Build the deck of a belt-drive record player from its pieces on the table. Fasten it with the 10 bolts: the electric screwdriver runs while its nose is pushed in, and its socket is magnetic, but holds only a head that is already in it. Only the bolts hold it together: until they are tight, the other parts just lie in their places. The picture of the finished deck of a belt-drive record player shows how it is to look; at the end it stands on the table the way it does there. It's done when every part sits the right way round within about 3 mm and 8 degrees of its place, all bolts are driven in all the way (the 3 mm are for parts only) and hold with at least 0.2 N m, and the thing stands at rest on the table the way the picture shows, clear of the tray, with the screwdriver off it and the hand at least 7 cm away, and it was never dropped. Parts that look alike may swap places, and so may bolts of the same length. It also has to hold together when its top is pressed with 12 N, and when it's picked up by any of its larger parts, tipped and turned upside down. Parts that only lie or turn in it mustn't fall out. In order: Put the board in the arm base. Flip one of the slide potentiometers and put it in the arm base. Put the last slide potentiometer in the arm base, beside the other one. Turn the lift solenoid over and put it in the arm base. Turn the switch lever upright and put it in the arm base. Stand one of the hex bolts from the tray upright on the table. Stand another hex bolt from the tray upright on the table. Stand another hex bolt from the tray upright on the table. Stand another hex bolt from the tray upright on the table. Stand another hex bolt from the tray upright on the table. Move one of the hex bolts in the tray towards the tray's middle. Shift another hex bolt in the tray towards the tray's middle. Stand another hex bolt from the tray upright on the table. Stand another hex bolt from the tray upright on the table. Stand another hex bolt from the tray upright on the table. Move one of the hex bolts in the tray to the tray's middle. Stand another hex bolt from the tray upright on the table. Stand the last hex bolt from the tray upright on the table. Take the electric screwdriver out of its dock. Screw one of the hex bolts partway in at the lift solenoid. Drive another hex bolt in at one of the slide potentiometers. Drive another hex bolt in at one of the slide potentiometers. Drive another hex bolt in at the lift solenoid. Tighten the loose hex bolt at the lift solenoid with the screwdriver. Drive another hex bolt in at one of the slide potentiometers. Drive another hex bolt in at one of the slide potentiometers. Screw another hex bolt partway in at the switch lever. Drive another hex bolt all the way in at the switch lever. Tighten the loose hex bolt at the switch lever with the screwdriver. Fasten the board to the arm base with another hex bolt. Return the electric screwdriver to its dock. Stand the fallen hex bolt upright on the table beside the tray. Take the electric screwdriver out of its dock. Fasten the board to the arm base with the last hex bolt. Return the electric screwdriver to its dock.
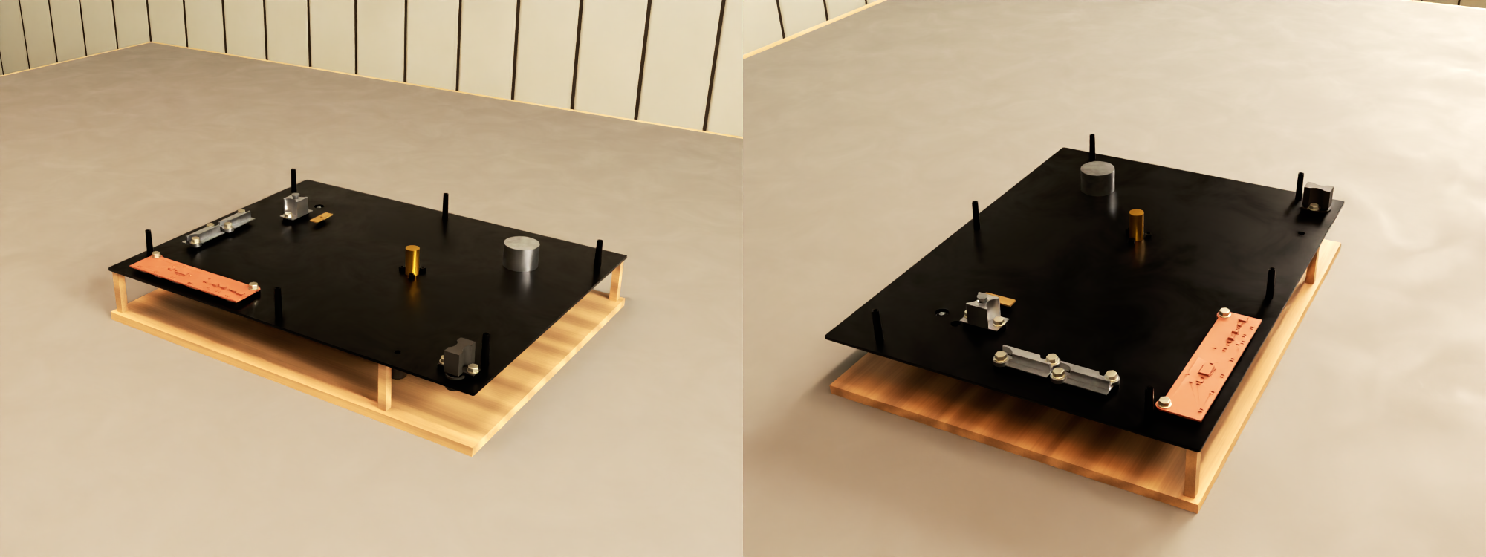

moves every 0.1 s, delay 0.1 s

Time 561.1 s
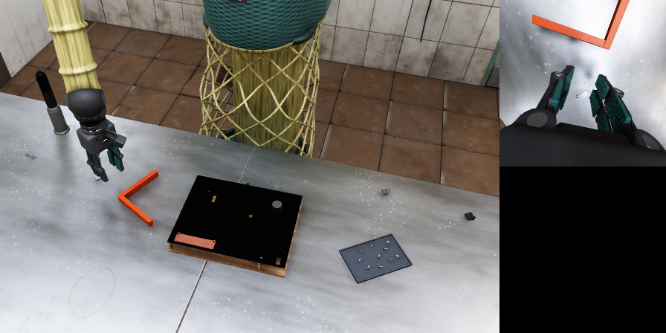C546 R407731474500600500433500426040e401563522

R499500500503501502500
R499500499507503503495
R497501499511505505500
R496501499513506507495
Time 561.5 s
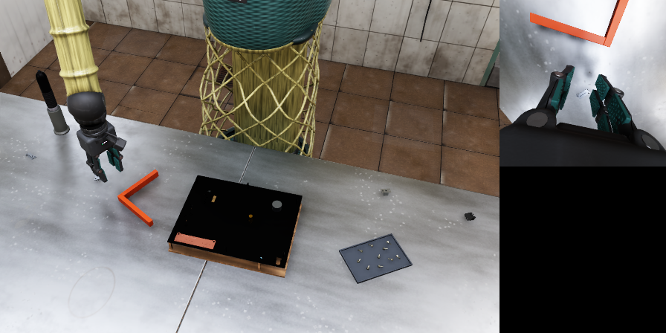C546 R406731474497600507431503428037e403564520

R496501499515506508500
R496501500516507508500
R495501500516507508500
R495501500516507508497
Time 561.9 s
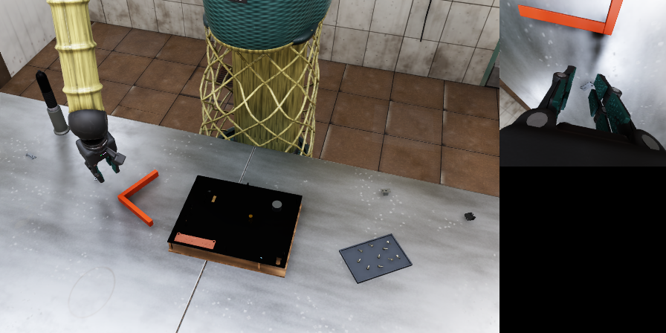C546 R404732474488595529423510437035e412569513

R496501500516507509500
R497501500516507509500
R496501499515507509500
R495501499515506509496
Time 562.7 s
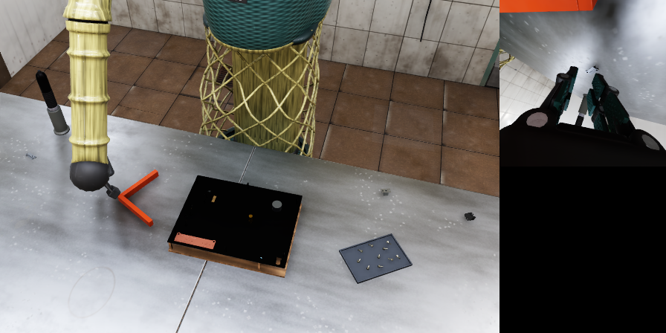C546 R400732473478567571409512460028e427592499

R495500500515506510500
R495500500515506510503
R495501499515506509503
R495501499515505509503
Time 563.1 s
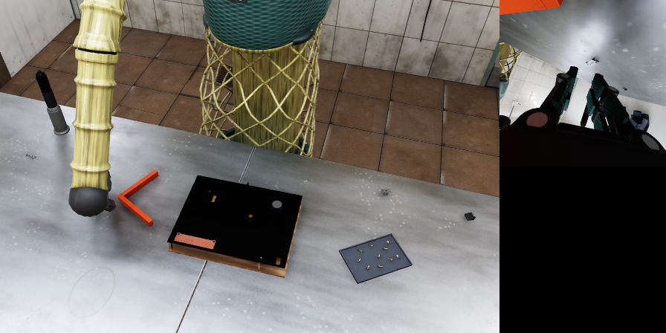C546 R398732473477546586405506471032e431607494

R495501500512504508496
R496501501509503506500
R497500500507502504500
R499500500505501503500
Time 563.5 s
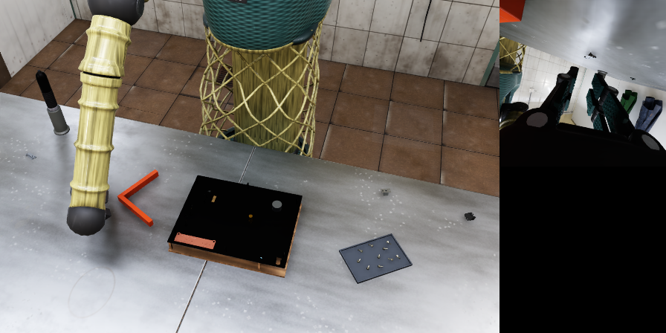C546 R397732473479530593403501477027e432621492

hold
hold
hold
hold
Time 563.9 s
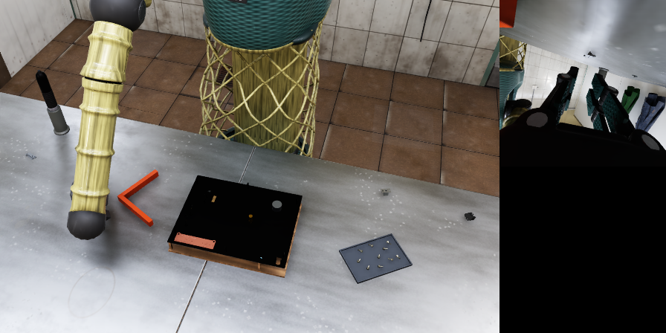C546 R397732473479526594402500478027e432624492

hold
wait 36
R500502501500501500500
R500504502
R499505503500501500500
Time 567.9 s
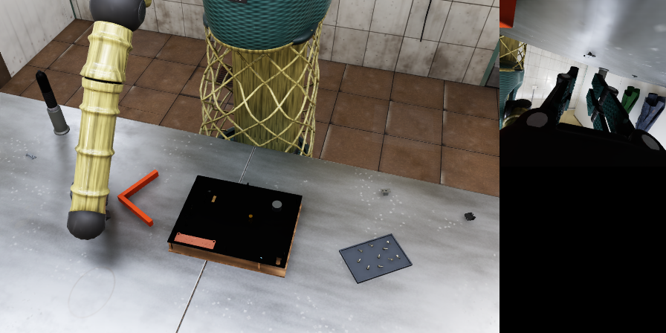C546 R396733473479526594402500478027e432625492

R500504502
R500504502500501500500
R500505502
R500505502
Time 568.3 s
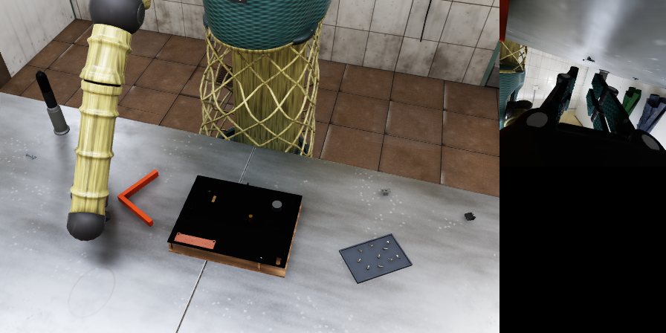C546 R396735474480526594402500480027e431626492

R500505502
R500505502
R499505501
R499504501
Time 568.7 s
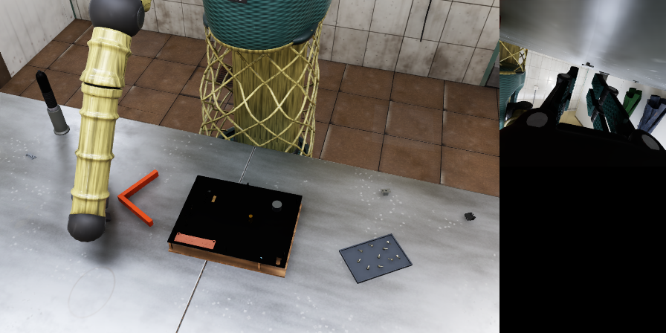C546 R396737475481526595402500480027e431628492

R500503501
R500503501
R500503500
R500503500
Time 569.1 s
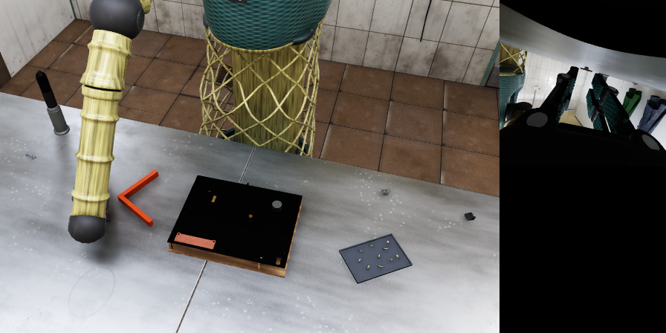C546 R396739475481526595402500480027e431629492

R500503500
hold
R500502500
R500500500
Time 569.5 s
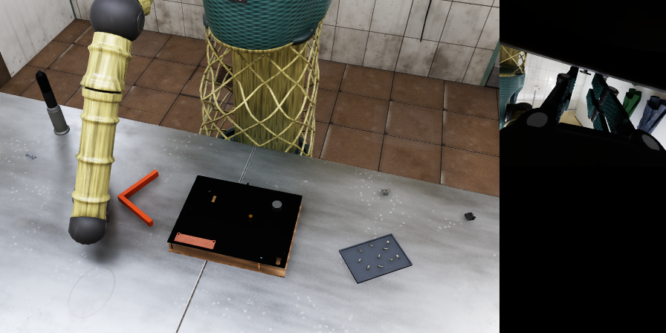C546 R396740475481526595402500480027e431631492

hold
hold
hold
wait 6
R501499500500500500473
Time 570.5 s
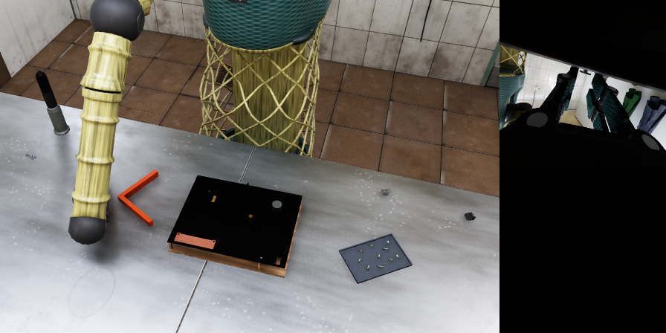C546 R396740475481526595402500480027e431631492

hold
hold
hold
hold
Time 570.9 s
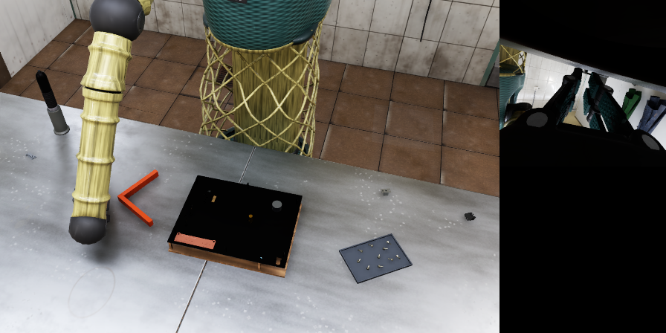C546 R396740475481526595402500480015e431630492

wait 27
R500498500
R500495500
R500490501498500500500
R500486502495500499500
R500483503491500498500
